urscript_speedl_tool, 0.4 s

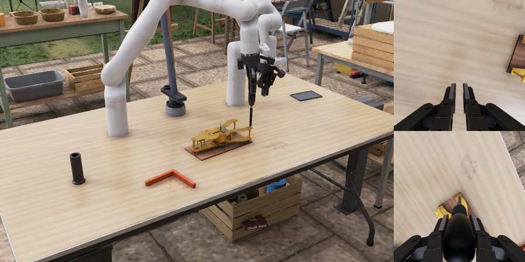R 222 616 1687, 11 99 1, 2 1 -100, 34. L 307 706 1872, 0 100 0, -73 0 -68, 11. Camera 876, 0 44 90, 100 1 0

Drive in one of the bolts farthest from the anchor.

speedl(in_tool([0.000, 0.000, 0.000, 0.00, 0.00, 0.00]), a=5) # right
rq_move(182) # right
speedl(in_tool([0.000, 0.000, 0.000, 0.00, 0.00, 0.00]), a=5) # left
rq_move(222) # left
